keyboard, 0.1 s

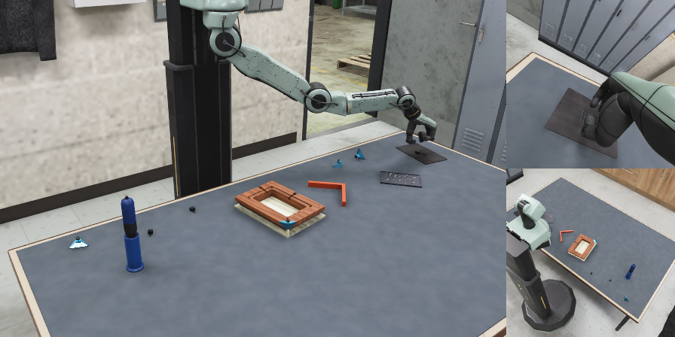R 696 797 1862, 1 100 6, 94 -3 35, 8, tips 22 37 129, 24 76 130, 8 52 89, -13 49 80. Base. Camera 836, 0 44 90, 100 -1 0

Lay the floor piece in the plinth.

> f4 s9 k1 q1
